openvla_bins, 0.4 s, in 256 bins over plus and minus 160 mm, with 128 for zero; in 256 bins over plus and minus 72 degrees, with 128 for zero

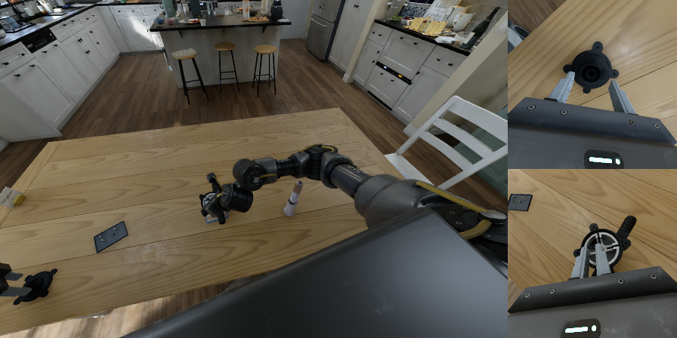R -168 124 653, -57 19 80, 52 -66 54, 13. L -769 379 556, 0 62 78, -84 -42 34, 64. Base. Camera 1487, 0 -62 -78

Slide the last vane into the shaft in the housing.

128 129 129 128 128 128 1 128 128 128 128 128 128 149 128 128 128
